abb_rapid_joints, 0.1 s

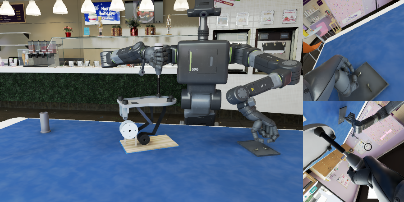R joints 75 75 -64 131 46 -24 -49, 512 -199 345, 100 2 -8, -3 99 -13, 0, tips 36 63 103, 20 35 71, 5 34 71, -9 30 66, -21 28 66. L joints 79 31 -97 88 55 -107 162, 513 242 22, 19 3 -98, 15 -99 0, 2, tips 18 -34 107, 18 -60 108, 6 -43 74, -10 -40 66, -22 -40 59. Torso joints 254. Base. Camera 1491 -43 381, -97 -17 -20, -18 98 -1
T_ROB_R: MoveAbsJ [74.9,74.8,-64.4,130.7,45.6,-23.7,-48.6], vmax, fine, tool0;
T_ROB_R: g_MoveTo 0.0;
T_ROB_R: Set_thumb [35.6,63.1,102.8];
T_ROB_R: Set_index [19.7,35.4,71.3];
T_ROB_R: Set_middle [5.4,33.8,71.0];
T_ROB_R: Set_ring [-8.8,29.6,66.3];
T_ROB_R: Set_little [-21.2,28.2,65.9];
T_ROB_L: MoveAbsJ [79.0,30.7,-96.8,87.8,54.7,-106.7,161.7], vmax, fine, tool0;
T_ROB_L: g_MoveTo 2.4;
T_ROB_L: Set_thumb [17.6,-34.4,106.6];
T_ROB_L: Set_index [18.0,-60.2,107.9];
T_ROB_L: Set_middle [6.4,-43.4,74.2];
T_ROB_L: Set_ring [-9.8,-40.3,65.6];
T_ROB_L: Set_little [-21.7,-39.6,59.0];
Set_torso [254.1];
Set_base [0.0,0.0,0.0];

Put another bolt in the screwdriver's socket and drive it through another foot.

T_ROB_R: MoveAbsJ [75.1,74.6,-64.4,130.5,45.8,-23.9,-48.6], vmax, fine, tool0;
T_ROB_R: Set_thumb [34.3,65.4,101.7];
T_ROB_R: Set_index [20.8,45.4,54.3];
T_ROB_R: Set_middle [4.5,42.8,56.9];
T_ROB_R: Set_ring [-10.1,43.6,54.3];
T_ROB_R: Set_little [-22.1,40.2,46.9];
T_ROB_L: g_MoveTo 2.8;
T_ROB_L: Set_thumb [17.4,-33.8,106.3];
T_ROB_L: Set_index [18.1,-60.0,107.9];
T_ROB_L: Set_middle [6.3,-43.6,74.4];
T_ROB_L: Set_ring [-9.8,-40.4,65.4];
T_ROB_L: Set_little [-21.6,-39.6,59.1];
